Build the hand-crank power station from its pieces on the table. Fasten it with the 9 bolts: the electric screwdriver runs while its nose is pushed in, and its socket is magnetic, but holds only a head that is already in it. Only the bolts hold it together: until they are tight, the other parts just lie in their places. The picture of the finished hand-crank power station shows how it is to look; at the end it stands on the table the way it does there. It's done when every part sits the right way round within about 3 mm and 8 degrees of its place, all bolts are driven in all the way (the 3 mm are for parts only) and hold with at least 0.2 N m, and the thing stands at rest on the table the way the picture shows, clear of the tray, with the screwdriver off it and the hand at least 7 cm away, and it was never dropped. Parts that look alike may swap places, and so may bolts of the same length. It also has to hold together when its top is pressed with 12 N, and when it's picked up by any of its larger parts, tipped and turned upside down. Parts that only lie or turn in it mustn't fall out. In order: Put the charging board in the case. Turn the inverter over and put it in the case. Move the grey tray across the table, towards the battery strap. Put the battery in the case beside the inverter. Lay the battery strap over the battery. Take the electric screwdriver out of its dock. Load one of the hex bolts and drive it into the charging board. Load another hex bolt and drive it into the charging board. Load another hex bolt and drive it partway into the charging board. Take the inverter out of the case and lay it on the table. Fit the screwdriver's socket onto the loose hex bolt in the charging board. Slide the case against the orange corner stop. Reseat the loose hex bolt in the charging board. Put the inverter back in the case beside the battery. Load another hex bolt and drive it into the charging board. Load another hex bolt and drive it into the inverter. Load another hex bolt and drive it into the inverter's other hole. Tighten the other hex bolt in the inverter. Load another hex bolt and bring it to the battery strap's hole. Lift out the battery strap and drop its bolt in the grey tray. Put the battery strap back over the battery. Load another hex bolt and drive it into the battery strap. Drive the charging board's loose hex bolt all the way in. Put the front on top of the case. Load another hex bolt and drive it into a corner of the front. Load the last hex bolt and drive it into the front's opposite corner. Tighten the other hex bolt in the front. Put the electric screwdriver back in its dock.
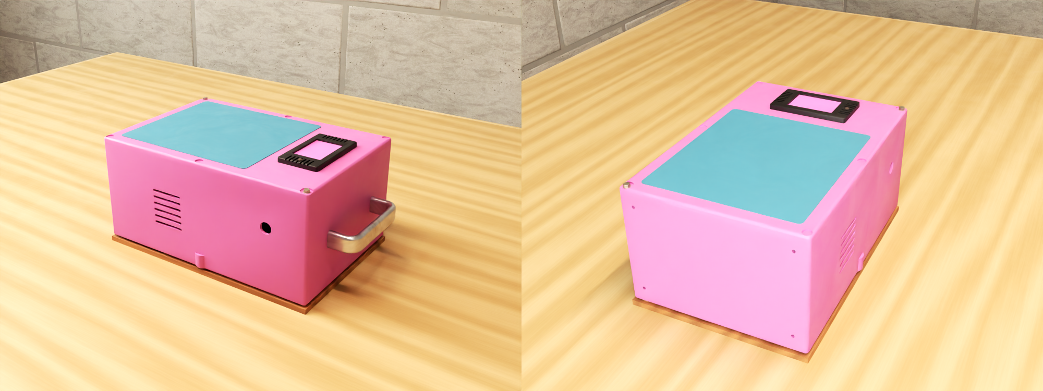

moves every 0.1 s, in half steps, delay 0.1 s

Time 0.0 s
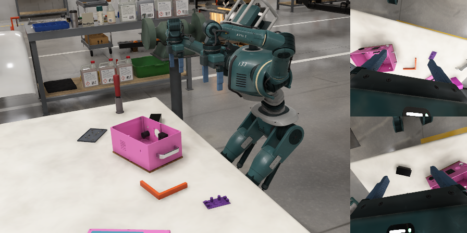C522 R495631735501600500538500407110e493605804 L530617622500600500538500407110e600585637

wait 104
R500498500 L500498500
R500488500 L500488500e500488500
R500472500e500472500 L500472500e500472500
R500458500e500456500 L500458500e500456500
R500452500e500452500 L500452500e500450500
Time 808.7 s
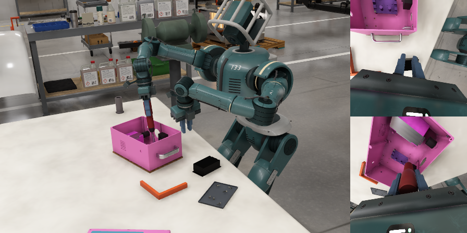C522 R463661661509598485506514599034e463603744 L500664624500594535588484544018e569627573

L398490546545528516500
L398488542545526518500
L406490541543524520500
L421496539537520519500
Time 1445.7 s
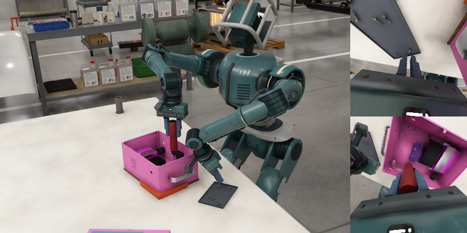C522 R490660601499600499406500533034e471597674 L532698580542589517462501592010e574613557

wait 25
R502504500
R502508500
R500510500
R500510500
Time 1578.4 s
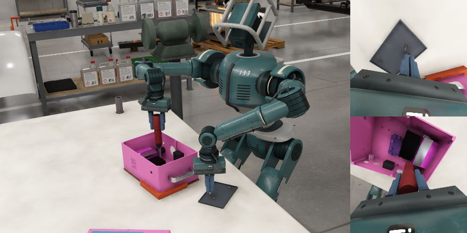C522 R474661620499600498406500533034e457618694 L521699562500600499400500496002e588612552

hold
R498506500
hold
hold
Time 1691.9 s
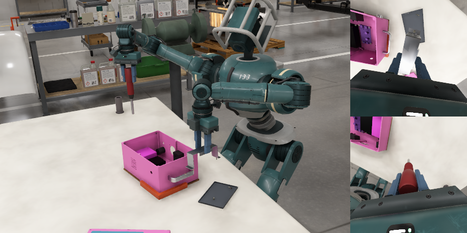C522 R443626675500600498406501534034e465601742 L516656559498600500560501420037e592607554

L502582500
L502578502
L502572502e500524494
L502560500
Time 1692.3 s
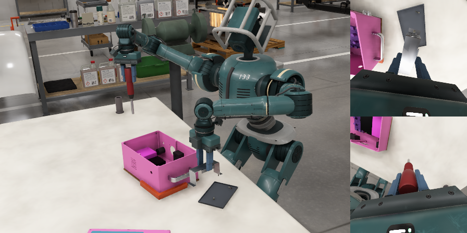C522 R443626675500600498406500534034e465601742 L517673558499600500560501420037e593614552

L500548500
L500536502
L500522502
hold
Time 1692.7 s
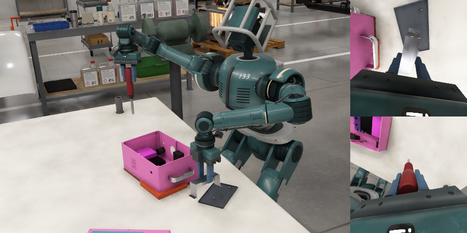C522 R443626675500600498406500534034e465600742 L517684558499600500560501420037e592618551

hold
hold
L502500500
hold
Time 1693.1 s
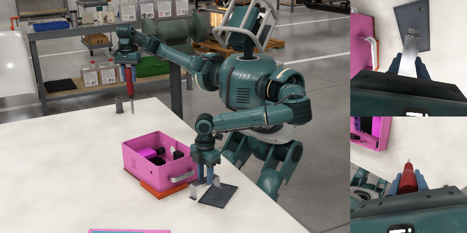C522 R443626675500600498406501534034e465600742 L517685558499600500560501420037e592618551

hold
hold
hold
hold
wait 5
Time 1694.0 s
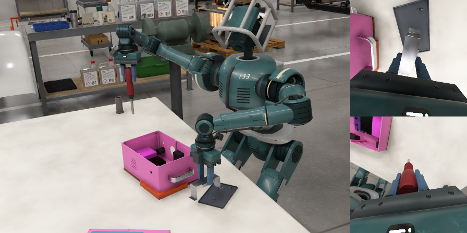C522 R443626675500600498406500534034e465600742 L518685558499600500560501420037e592618551

hold
hold
hold
hold
hold
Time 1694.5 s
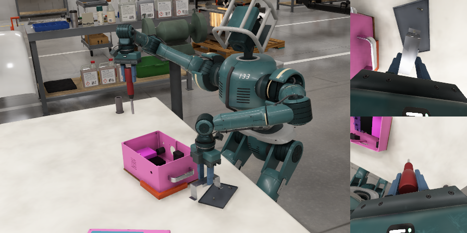C522 R443626675500600498406500534034e465600742 L518685558499600500560501420037e592618551

hold
hold
hold
hold
hold
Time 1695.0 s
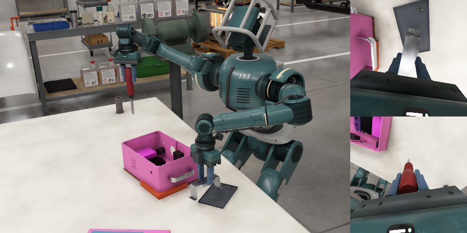C522 R443626675500600498406500534034e465600742 L518685558499600500560501420037e592618551

hold
hold
hold
hold
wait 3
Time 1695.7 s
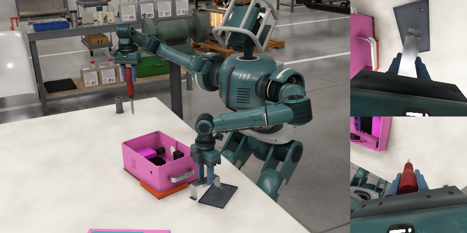C522 R443626675500600498406500534034e465600742 L518685558499600500560501420037e592618551

L500502502
L500504502498502502500
L500508502
L502510500498500502500
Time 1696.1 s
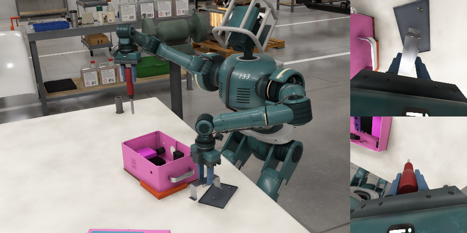C522 R443626675500600498406500534034e465600742 L517685558498600500560501420037e592618551

L502512500498500504500
L502510502496500504500
L502508502
hold
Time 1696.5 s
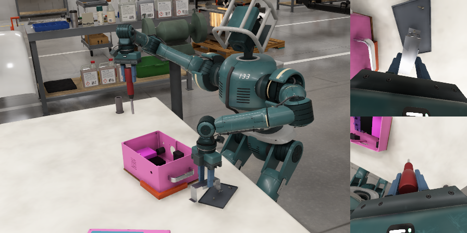C522 R443626675500600498406500534034e465600742 L518688558496600498560501420037e593619551

hold
hold
hold
L500500500
hold
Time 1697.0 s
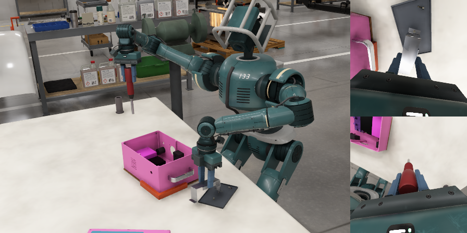C522 R443626675500600498406500534034e465600742 L518688558496600497560500420037e593620551

hold
hold
L500502500
L500504500
L500506500
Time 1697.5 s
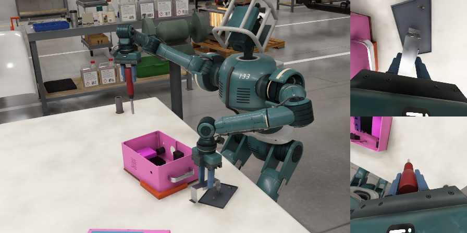C522 R443626675500600498406500534034e465600742 L518689558496600497560500420037e593620551

L500506502
L502504502
L502504500
L502504500
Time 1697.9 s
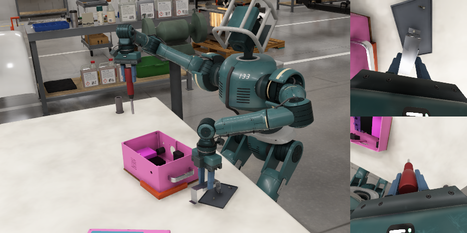C522 R443626675500600498406500534034e465600742 L518690559496600497560500420037e593620550

L502504502
L504504502
L502506500
L502508500
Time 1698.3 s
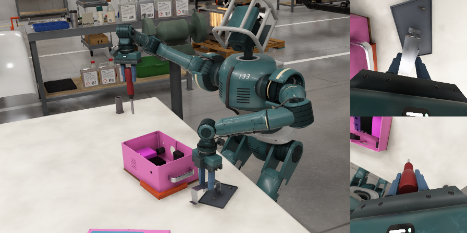C522 R443626675500600498406500534034e465600742 L518691559496600497560500420037e593621550

hold
L502504500
L500506500
L500506500
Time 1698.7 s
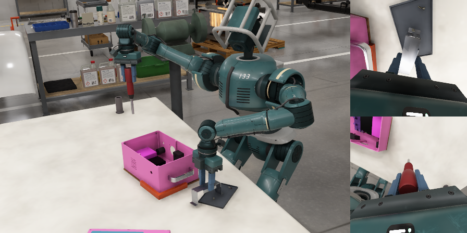C522 R443626675500600498406500534034e465600742 L518692559496600497560500420037e593621550

L500506500500502502500
L500506500
hold
L500500500
